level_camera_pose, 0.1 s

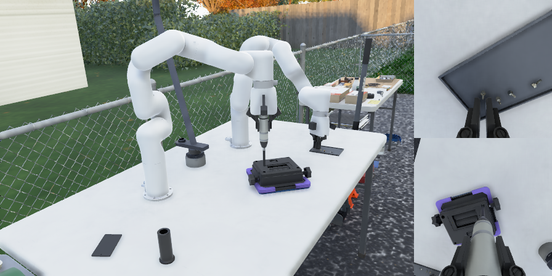R 195 401 1291, -1 100 0, -99 -1 14, 34. L 527 640 1671, -8 100 -4, 42 0 -91, 7. Camera 677, -2 32 95, 100 7 0
R549600573499600500401499514034 L632660668492600496542500409007

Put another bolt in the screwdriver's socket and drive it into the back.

R549600573499600500401499514000 L632661668492600496542500409009
